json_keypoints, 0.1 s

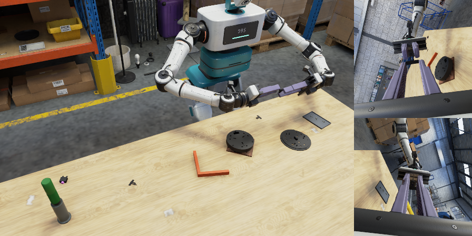R 481 -25 221, -1 100 -2, 49 3 87, 17. L 503 9 208, -1 -100 -2, -50 3 -87, 30. Base. Camera 1231 -852 927, -69 32 -65, 42 91 0
{"right": {"points": [482.5, -144.5, 224.1, 471.7, -25.0, 205.3, 489.8, -24.1, 237.7]}, "left": {"points": [504.5, 129.3, 210.6, 490.6, 10.0, 186.2, 515.4, 8.7, 229.2]}, "base": [0.0, 0.0, 0.000]}

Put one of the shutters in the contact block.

{"right": {"points": [479.6, -136.6, 224.2, 468.7, -17.1, 205.3, 486.9, -16.1, 237.7]}, "left": {"points": [504.5, 129.4, 210.6, 491.4, 10.1, 187.6, 514.6, 8.8, 227.8]}}
